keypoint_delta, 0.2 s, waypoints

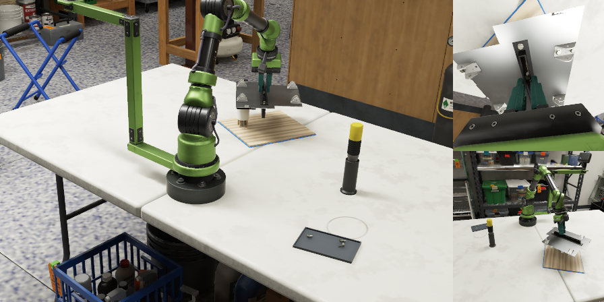R 148 693 1973, 0 97 26, -100 0 2, 15. Camera 1618, 1 43 90, 100 -3 0

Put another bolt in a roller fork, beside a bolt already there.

R499499501487500498516500498
